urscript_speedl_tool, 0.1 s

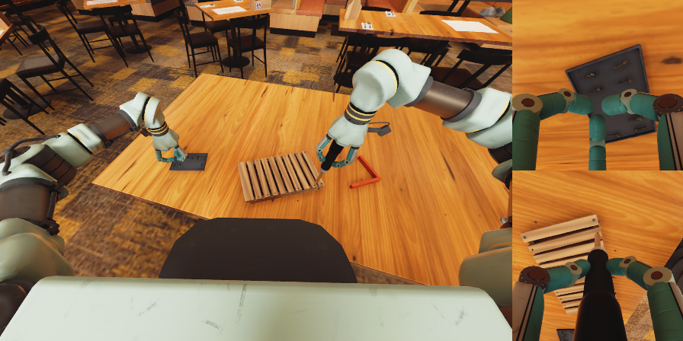R 226 399 333, -5 100 0, -52 -2 -86, 22, tips 0 -18 146, 17 10 146, -18 10 147. L -331 549 456, 0 100 -1, -17 1 99, 12, tips 0 14 132, 12 -7 133, -12 -7 132. Base. Camera 593, 0 81 58, 100 0 0

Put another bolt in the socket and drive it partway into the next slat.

speedl(in_tool([0.003, 0.004, 0.016, 0.00, 0.00, 0.00]), a=5) # right
rq_move(241) # right
set_thumb([0.000, 0.000, 0.000]) # right
set_index([0.000, 0.000, 0.000]) # right
set_middle([0.000, 0.000, 0.000]) # right
speedl(in_tool([0.000, 0.000, 0.000, 0.00, 0.00, 0.00]), a=5) # left
rq_move(234) # left
set_thumb([0.000, 0.000, 0.000]) # left
set_index([0.000, 0.000, 0.000]) # left
set_middle([0.000, 0.000, 0.000]) # left
set_base([0.000, 0.000, 0.00])
